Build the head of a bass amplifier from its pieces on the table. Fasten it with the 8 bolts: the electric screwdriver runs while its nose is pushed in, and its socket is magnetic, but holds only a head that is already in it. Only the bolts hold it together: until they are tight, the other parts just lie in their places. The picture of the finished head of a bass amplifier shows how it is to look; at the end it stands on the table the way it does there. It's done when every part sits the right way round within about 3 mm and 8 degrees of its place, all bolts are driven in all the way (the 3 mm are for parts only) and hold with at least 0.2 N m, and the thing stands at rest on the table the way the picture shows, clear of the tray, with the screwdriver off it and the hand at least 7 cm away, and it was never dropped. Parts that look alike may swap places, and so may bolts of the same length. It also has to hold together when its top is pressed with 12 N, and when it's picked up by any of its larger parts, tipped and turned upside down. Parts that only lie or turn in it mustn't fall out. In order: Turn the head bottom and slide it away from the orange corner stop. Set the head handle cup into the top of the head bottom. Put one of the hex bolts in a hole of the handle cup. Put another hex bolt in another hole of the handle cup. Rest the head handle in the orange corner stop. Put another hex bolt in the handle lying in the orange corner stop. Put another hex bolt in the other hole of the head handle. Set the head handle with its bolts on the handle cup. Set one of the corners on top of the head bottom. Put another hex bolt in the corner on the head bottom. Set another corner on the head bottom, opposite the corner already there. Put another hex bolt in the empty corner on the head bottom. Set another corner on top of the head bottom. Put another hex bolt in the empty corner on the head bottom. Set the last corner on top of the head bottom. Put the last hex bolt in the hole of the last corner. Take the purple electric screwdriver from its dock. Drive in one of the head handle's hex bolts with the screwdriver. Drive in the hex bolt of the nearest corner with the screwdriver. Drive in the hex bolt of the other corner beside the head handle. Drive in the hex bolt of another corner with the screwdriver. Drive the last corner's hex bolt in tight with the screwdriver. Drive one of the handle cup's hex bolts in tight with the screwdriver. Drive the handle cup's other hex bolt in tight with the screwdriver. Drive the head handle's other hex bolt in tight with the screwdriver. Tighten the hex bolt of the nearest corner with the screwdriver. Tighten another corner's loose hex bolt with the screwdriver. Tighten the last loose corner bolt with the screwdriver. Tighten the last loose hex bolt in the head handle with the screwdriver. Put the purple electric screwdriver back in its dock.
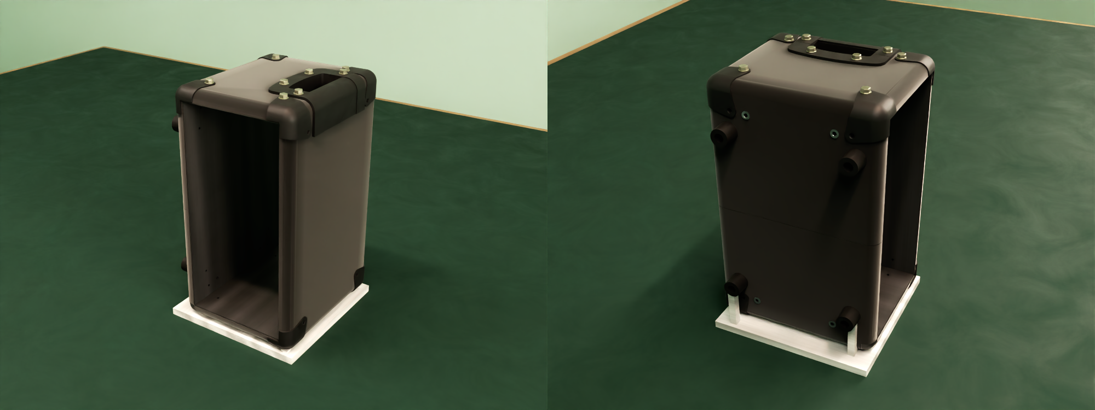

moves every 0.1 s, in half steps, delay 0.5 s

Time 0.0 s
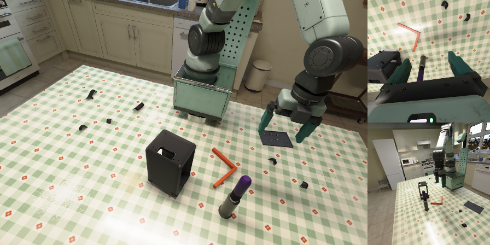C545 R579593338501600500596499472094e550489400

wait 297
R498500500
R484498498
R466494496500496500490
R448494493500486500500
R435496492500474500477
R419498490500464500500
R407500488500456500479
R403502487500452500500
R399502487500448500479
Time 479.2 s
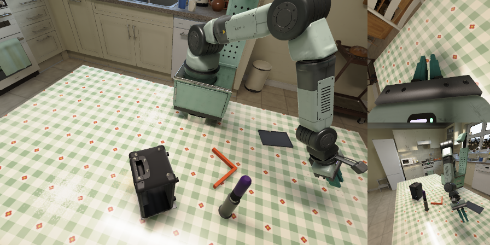C545 R645635331563575480439531427012e571525372

R417518647504470545500e528488552
R427508610505476537500e519490541
R444502573503482527500
R471500535502490512500
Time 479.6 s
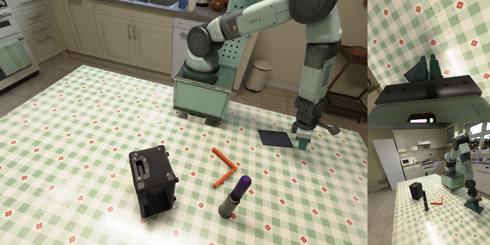C545 R642647378533594493449512415012e588519390

R490500513
hold
hold
hold
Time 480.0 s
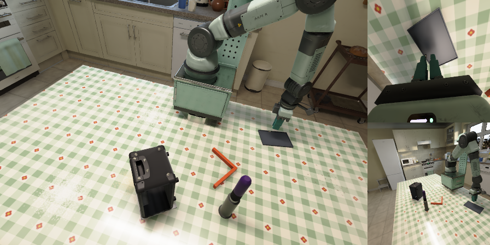C545 R626650407503600499465500406012e595515404

R500500498
R500504498
R500518500
R502532500500500502500
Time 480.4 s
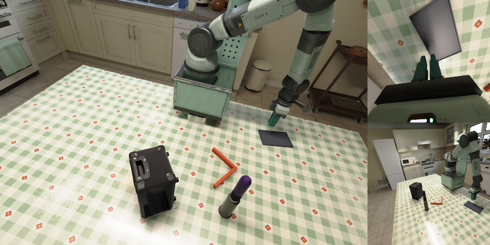C545 R623650410500600500468500405012e596515405

R502534500
R500528498
R500516500
hold
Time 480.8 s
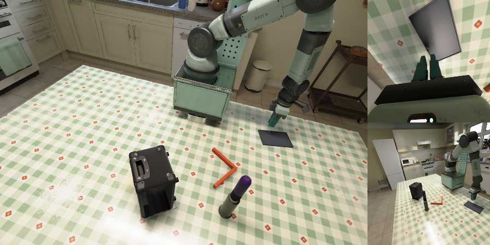C545 R623651409500600500468500405012e596515405

hold
hold
hold
hold
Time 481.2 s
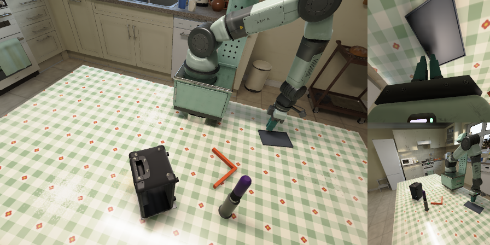C545 R623658409499600500468500405012e600520405

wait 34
R500500498
R508504497
R523510491500502500500
R528512489500504500500
R521508493
R508504497
hold
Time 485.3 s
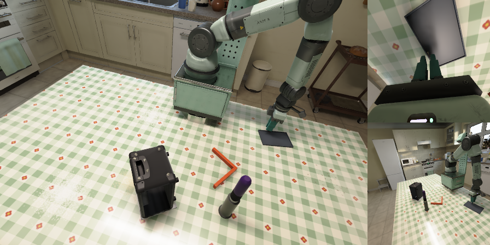C545 R623658409499600500468500405012e601521406

hold
hold
hold
R500502500
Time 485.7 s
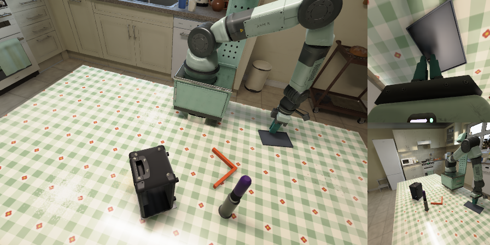C545 R628660408499600500466500406012e601524403

R500506500
R500508498
R500506498
R500506498
R500506500
R500506500
R500504500
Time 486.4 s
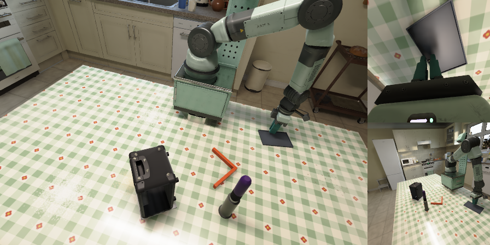C545 R628661408499600500466500406012e602525403

R500500500
hold
hold
hold
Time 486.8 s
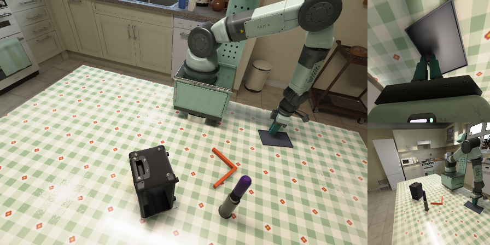C545 R628662407499600500466500406012e602526403

hold
hold
R500500500500502500497
R500500500500502500507
hold
R500500500500500500497
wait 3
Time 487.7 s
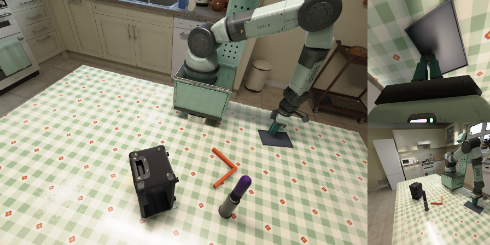C545 R628662407499600500465500406012e602526403

hold
hold
hold
R500500500500500500507
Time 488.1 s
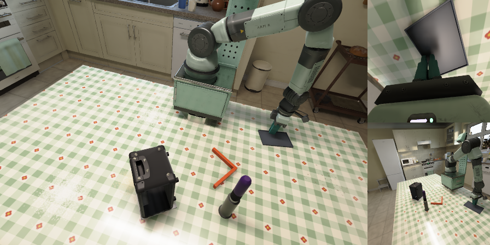C545 R628662407499600500465500406006e602526403

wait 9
R501500496
R501500490
R500498484
R498498482
R500500482
R500500482
R498500484
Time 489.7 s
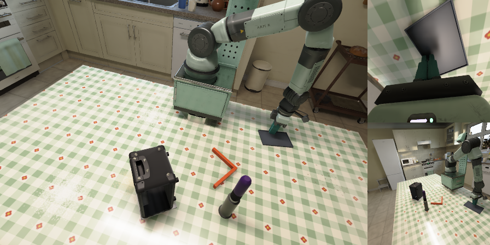C545 R628662407499600500465500406006e602526403

R496500485
hold
hold
hold
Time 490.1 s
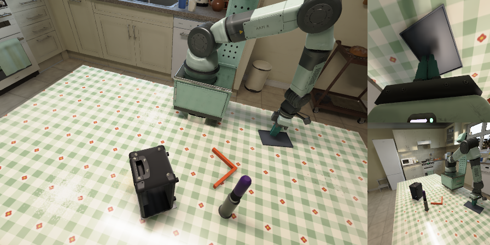C545 R628662403499600500465500406006e601526399

hold
hold
R500500500500498500514
R500500500500500500505
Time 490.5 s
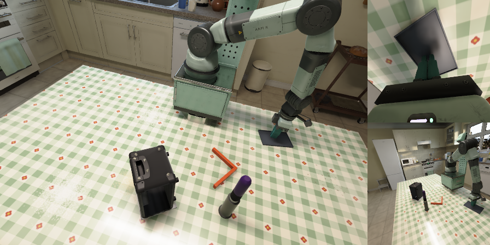C545 R628662401499600500465500406006e599527397

hold
hold
hold
hold
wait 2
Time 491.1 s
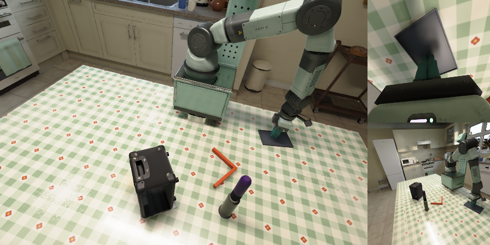C545 R628662401499600500466500406008e599527397

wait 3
R494494501
R487484506
R479482509498498500500
R472486511
R479492509
hold
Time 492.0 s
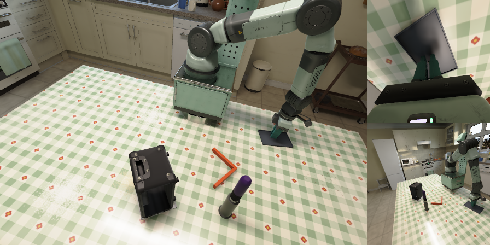C545 R628662401499600500465500406011e599527397

hold
hold
hold
hold
